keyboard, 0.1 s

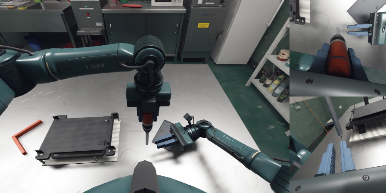R 57 524 272, -95 3 -30, -30 12 95, 12. L 9 346 267, 0 100 0, 100 0 2, 34. Base. Head 0 44. Camera 1377, 0 69 72, 100 0 0

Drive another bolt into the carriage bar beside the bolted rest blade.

R> a4 r17 w13 k6 q1 l4 L> a15 r2 w14 x10
